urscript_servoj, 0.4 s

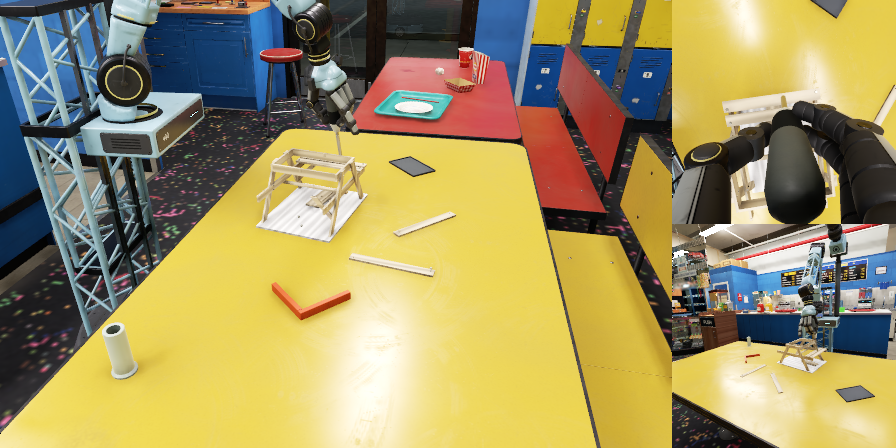R joints -25 18 -20 124 31 34 6, 607 120 253, 14 20 -97, 90 -43 4, 24, tips 0 -22 175, 30 18 178, 0 25 178, -30 95 177. Torso joints 510. Base. Camera 825 -1326 729, -12 86 -49, 99 14 -1
servoj([-0.4369, 0.3198, -0.3556, 2.1591, 0.5463, 0.5869, 0.1017])
rq_move(215)
set_thumb([0.000, -0.022, 0.175])
set_index([0.030, 0.018, 0.178])
set_middle([0.000, 0.025, 0.178])
set_ring([-0.030, 0.095, 0.177])
set_torso([0.510])
set_base([0.000, 0.000, 0.0000])

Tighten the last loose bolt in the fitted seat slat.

servoj([-0.7043, 0.2402, -0.4535, 2.2410, 0.2412, 0.6140, 0.4977])
rq_move(240)
set_thumb([0.000, 0.001, 0.165])
set_index([0.030, -0.001, 0.169])
set_middle([0.000, 0.004, 0.170])
set_ring([-0.030, 0.094, 0.177])
set_base([0.000, 0.000, -0.0001])
